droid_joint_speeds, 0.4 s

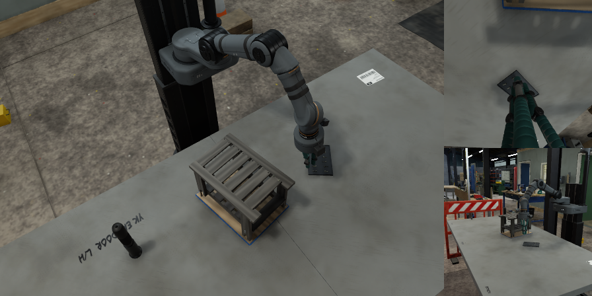R joints -15 5 57 85 1 42 24, 644 153 90, 2 13 -99, -56 -82 -12, 13. Torso joints 801. Base. Camera 1176 -459 1242, -54 26 -80, 53 84 -8

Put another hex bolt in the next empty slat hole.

[-0.17, -0.03, 0.35, -0.36, -0.47, 0.12, 0.59, 0.90, 0.000, 0.000, 0.000, 0.000]
